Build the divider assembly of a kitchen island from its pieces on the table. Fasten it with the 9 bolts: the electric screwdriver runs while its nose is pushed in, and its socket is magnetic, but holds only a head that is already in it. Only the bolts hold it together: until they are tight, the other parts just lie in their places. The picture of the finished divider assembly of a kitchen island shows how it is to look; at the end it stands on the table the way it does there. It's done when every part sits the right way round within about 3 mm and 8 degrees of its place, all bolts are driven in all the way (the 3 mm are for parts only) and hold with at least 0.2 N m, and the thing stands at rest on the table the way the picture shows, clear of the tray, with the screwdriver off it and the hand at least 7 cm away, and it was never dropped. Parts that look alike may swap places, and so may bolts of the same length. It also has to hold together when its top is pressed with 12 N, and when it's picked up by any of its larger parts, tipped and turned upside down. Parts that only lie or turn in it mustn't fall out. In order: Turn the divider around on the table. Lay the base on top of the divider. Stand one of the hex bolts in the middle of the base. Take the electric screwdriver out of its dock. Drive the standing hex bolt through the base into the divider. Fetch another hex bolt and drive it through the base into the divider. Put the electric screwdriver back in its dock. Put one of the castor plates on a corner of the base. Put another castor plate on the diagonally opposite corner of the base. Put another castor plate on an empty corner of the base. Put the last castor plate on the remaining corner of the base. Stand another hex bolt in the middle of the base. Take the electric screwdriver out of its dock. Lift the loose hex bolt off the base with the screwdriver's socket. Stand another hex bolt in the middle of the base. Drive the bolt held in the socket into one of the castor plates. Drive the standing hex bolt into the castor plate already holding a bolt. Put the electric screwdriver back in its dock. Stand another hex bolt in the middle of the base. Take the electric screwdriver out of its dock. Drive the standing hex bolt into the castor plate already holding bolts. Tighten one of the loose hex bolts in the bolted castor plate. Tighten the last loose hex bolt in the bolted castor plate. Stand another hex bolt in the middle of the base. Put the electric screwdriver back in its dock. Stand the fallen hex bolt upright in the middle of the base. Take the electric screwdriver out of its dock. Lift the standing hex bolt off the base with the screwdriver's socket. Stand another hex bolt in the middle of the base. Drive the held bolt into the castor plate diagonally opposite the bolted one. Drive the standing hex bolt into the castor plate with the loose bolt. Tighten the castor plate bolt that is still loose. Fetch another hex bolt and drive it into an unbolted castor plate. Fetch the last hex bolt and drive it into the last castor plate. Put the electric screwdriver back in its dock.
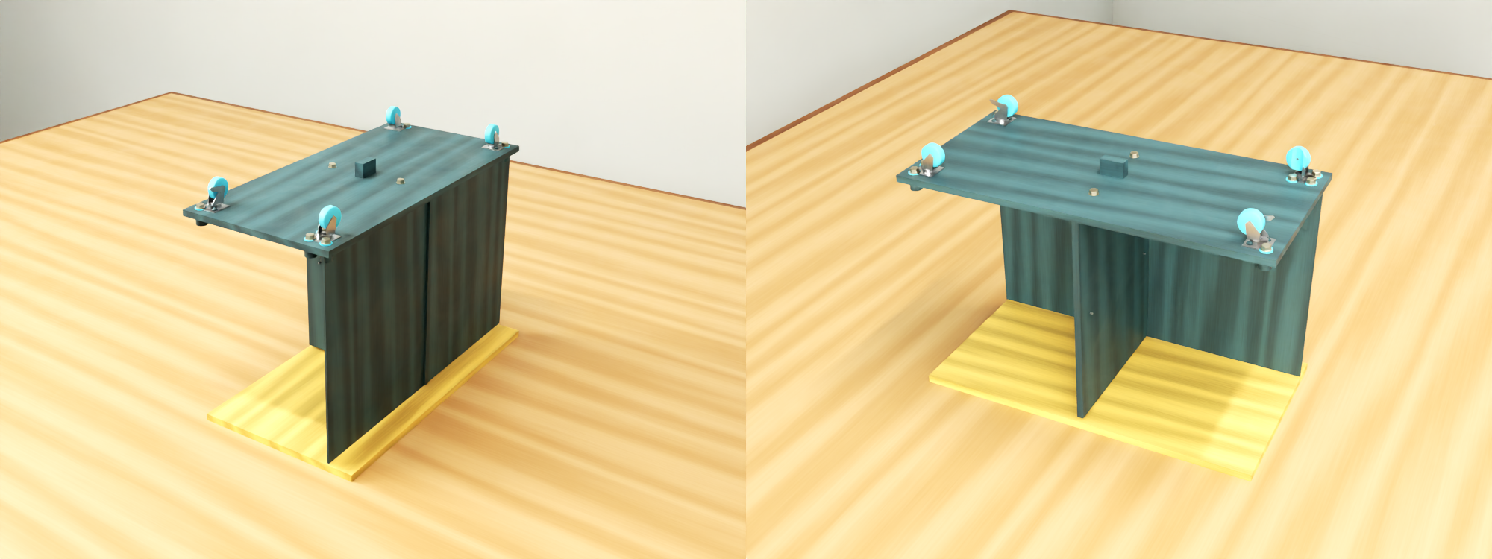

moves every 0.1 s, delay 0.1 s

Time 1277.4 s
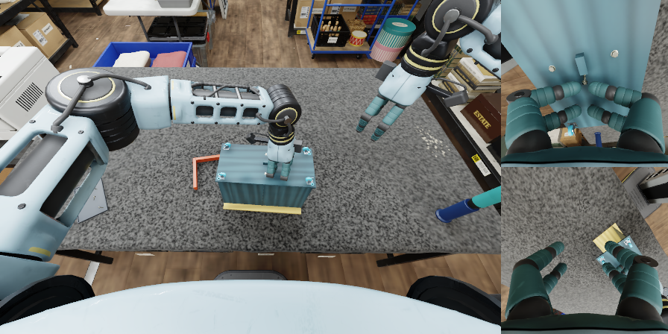C558 R570583333505600497430501429056t518464631i519536631m481536631r481464631e616547274 L522626327515599496531499595008t519512609i519488609m481488609r481512609e443551306 E500558

L503488498
hold
hold
Lt500499500
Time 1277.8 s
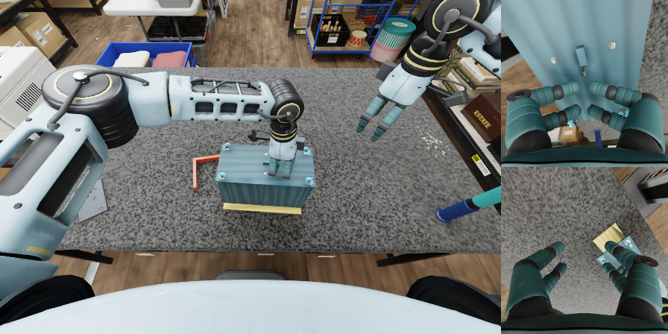C558 R570583333505600497430501429056t518464631i519536631m481536631r481464631e616547274 L523623327516599496531499595009t519513610i519488609m481488609r481512609e443550306 E500558

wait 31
L499500499502500499500
L498501499507498498500
L497502499512497496500e490490500
Re500498501 L496503499516496495500
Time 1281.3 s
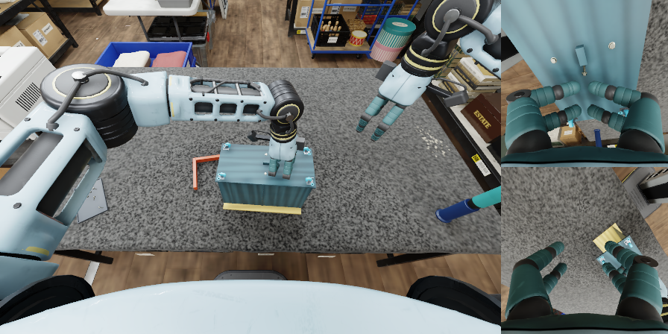C558 R570583333505600497430501429056t518464631i519536631m481536631r481464631e616547274 L523623327517599498531497595008t519512609i519488609m481488609r481512609e442549306 E500558

L495503499518496494500e487487500
L496503499518496494500
L496504498517497494500
L497503498512498496500
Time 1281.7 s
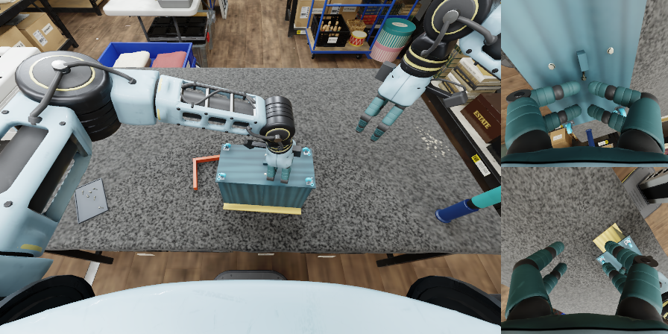C558 R570584333505600497430501429056t518464631i519536631m481536631r481464631e616547274 L523625328522596517526478594008t519512609i519487609m481488609r481512609e438546306 E500558

L499501498507499497500
hold
hold
L499499499i500501500
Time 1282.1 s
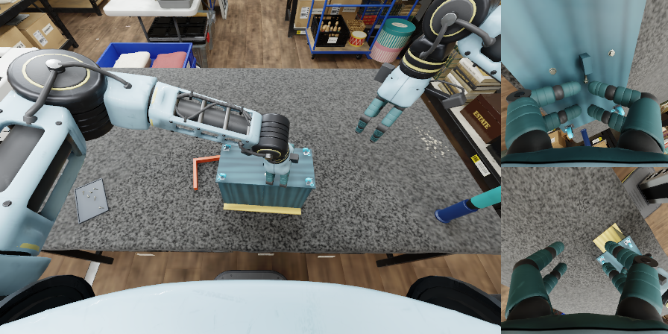C558 R570584333505600497430501429056t518464631i519536631m481536631r481464631e616547274 L522626329525593527523467591008t519512609i519488609m481488609r481512609e437545306 E500558

Li500501500
Li500501500
Li500499500
Li500499500
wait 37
L499499500
hold
hold
hold
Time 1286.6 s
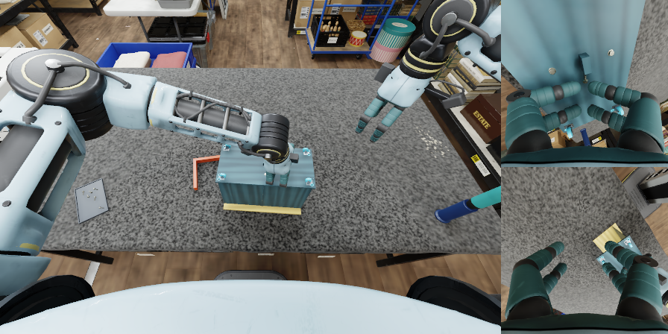C558 R570584333505600497430501429056t518464631i519536631m481536631r481464631e616547274 L522626329525593527523467591008t519512609i519488609m481488609r481512609e437545306 E500558

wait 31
Lt500495500i500505500m500505500r500495500
hold
Lt500495500i500505500m500505500r500495500
Lt500496500i500505500m500505500r500495500
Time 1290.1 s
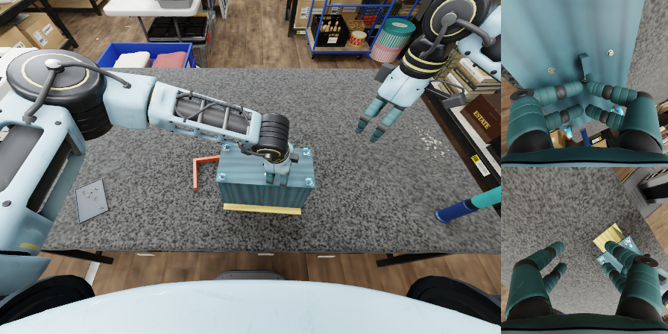C558 R570584333505600497430501429056t518464631i519536631m481536631r481464631e616547274 L522626329525593527523467591000t519508610i519491609m481492609r481508609e437545306 E500558

Lt500498499i500502499m500502499r500498499
Lt500498498i500503498m500503498r500497498
Lt500497498i500503498m500503498r500497498
Lm500503498r500497498
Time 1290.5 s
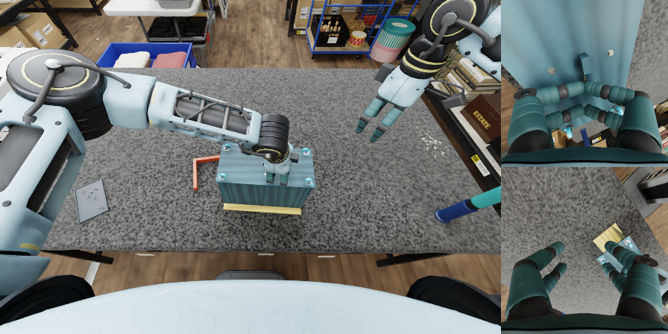C558 R570584333505600497430501429056t518464631i519536631m481536631r481464631e616547274 L522626329525593527523467591000t519506609i519493609m481494609r481506609e437545306 E500558

hold
hold
hold
hold
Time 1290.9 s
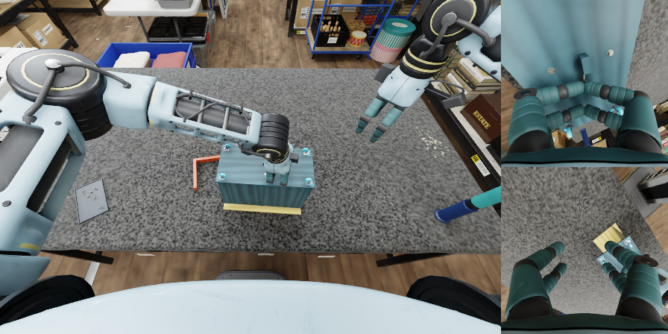C558 R570584333505600497430501429056t518464631i519536631m481536631r481464631e616547274 L522626329525593527523467591000t519505609i519493609m481494609r481506609e437545306 E500558

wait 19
Lt500497498i500505497m500505497r500495497
Lt500496497i500507496m500506496r500494496
L499499499
L499498499
L499496499i500507495
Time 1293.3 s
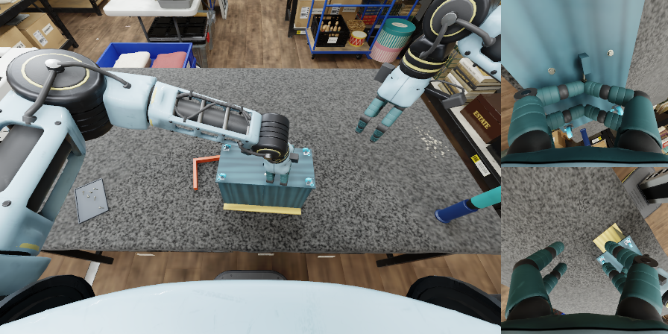C558 R570584333505600497430501429056t518464631i519536631m481536631r481464631e616547274 L522626329525593527523467591000t519505609i519493610m481494609r481506609e437545306 E500558

L499494498m500506496r500494496
L501491498
L504487498
L509486497
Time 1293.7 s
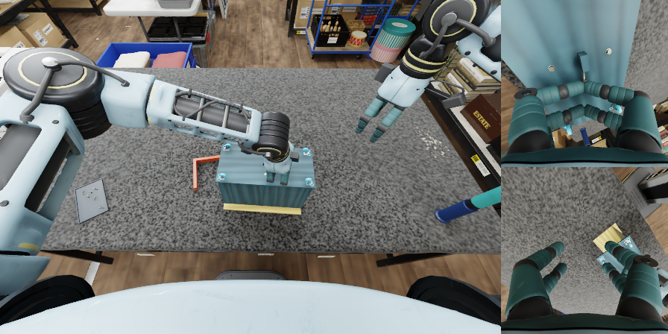C558 R570584333505600497430501429056t518464631i519536631m481536631r481464631e616547274 L522624329525593527523467591000t519505609i519493610m481494609r481506609e436544306 E500558

L514487496
L515490495
hold
hold
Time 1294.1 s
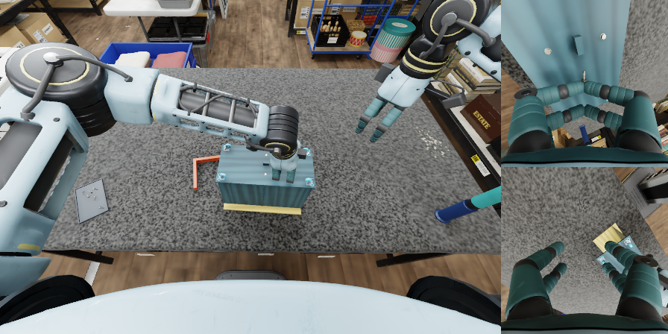C558 R570584333505600497430501429056t518464631i519536631m481536631r481464631e616547274 L526620328525593527523467591000t519505609i519493610m481494609r481506609e439543306 E500558

L500498499
hold
L499499499
hold
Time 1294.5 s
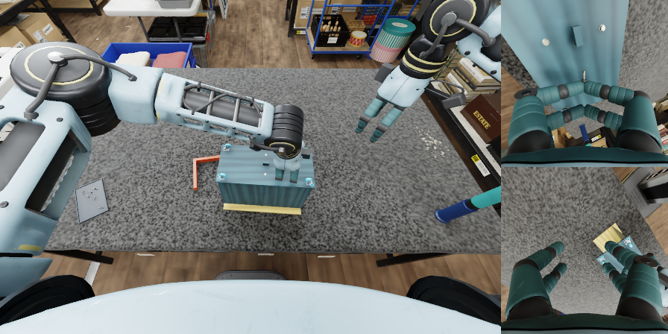C558 R570584333505600497430501429056t518464631i519536631m481536631r481464631e616547274 L528619328525593527523467591000t519505609i519493610m481494609r481506609e440543306 E500558

hold
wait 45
L497498500497499498500
L494497501493498494500
L490495503487496489500
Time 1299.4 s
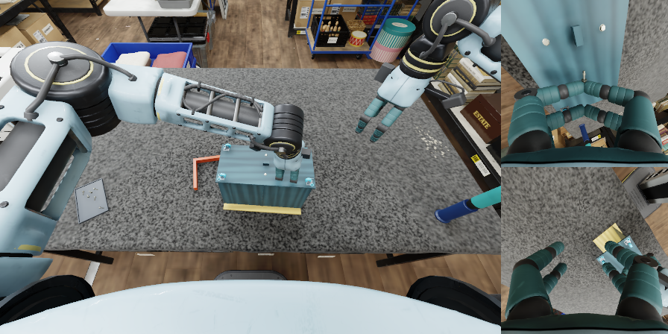C558 R570584333505600497430501429056t518464631i519536631m481536631r481464631e616547274 L528619328526593527523467592000t519505609i519493610m481494609r481506609e440543306 E500558

L486493505481495483500
L484493506478494480500
L483492507478494479500
L486493506481495481500
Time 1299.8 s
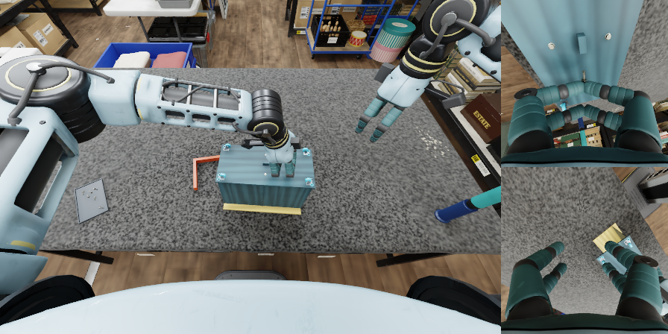C558 R570584333505600497430501429056t518464631i519536631m481536631r481464631e616547274 L525618328538592512514481597000t519505609i519493610m481494609r481506609e430547306 E500558

L489494505485496484500
L492496503490497489500
hold
L497498500498499497500
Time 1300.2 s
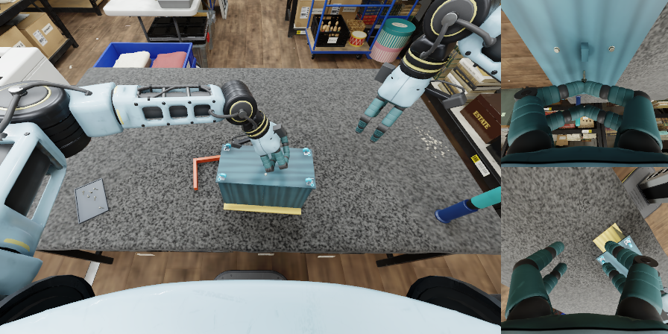C558 R571584333505600497430501429056t518464631i519536631m481536631r481464631e616547274 L522616329554584498507497600000t519505609i519493610m481494609r481506609e421554303 E500558

hold
hold
hold
hold
hold
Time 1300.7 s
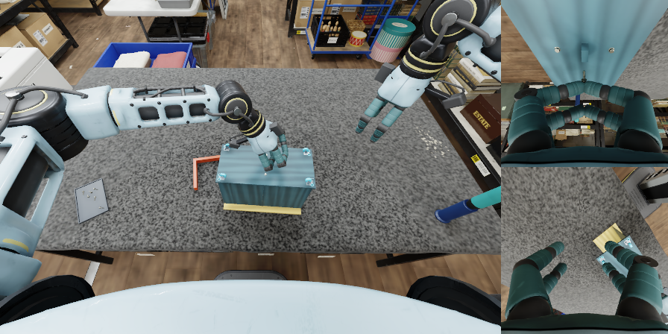C558 R570584333505600497430501429056t518464631i519536631m481536631r481464631e616547274 L522615330556583497506499600000t519505609i519493610m481494609r481506609e419555303 E500558

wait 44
L499500499500500499500
L501502498499500491500
L502504498498500481500
L502505498498500473500
L500506499498500471500
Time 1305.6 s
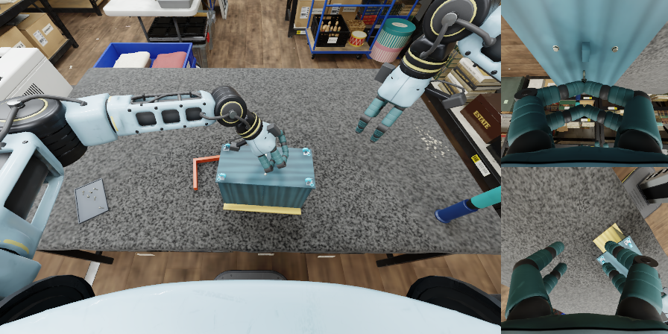C558 R570584333505600497430501429056t518464631i519536631m481536631r481464631e616547274 L523616329565576496507500600000t519505609i519493609m481494609r481506609e417558302 E500558

L496505500499500477500
L493505501500499486500
L492502500500499495500
L493500499500499500500
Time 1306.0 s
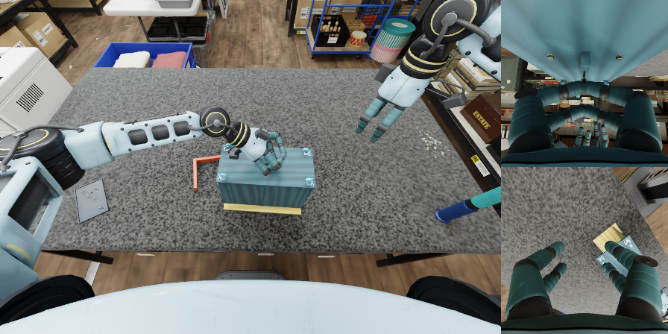C558 R571584333505600497430501429056t518464631i519536631m481536631r481464631e616547274 L523617329581559495507500600000t519505609i519493609m481494609r481506609e411569296 E500558

L494497499501500508500
L495498499501500514500
L497498499501500516500
L497500499501500514500
